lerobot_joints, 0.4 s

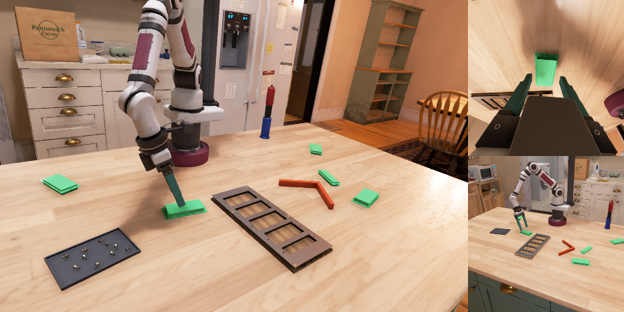R joints 42 39 109 10 53 25, 299 -175 54, 6 35 -94, -98 18 1, 58. Camera 863 -447 431, -73 56 -39, 58 81 9
{"j1.pos": 42.3, "j2.pos": 39.0, "j3.pos": 109.5, "j4.pos": 10.4, "j5.pos": 52.8, "j6.pos": 24.7, "grip.pos": 72}

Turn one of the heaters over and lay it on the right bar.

{"j1.pos": 28.8, "j2.pos": 32.0, "j3.pos": 119.7, "j4.pos": -5.8, "j5.pos": 33.5, "j6.pos": 60.2, "grip.pos": 85}
